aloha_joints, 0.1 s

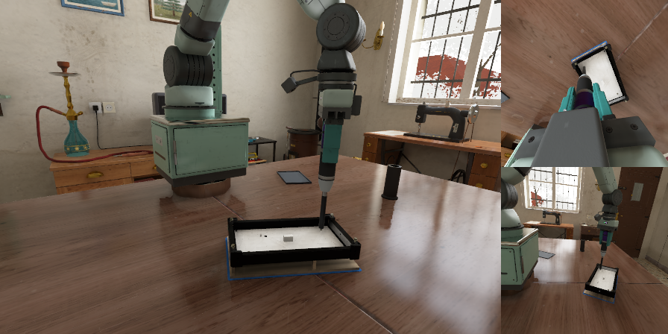R joints -5 36 13 108 -12 38 -22, 452 88 197, 0 0 -100, 73 -68 0, 32. Camera 793 -322 307, -81 53 -27, 54 84 2
[-0.085, 0.630, 0.224, 1.877, -0.217, 0.661, -0.382, 0.34]

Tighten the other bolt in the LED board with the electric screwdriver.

[-0.088, 0.636, 0.220, 1.879, -0.221, 0.654, -0.379, 0.24]
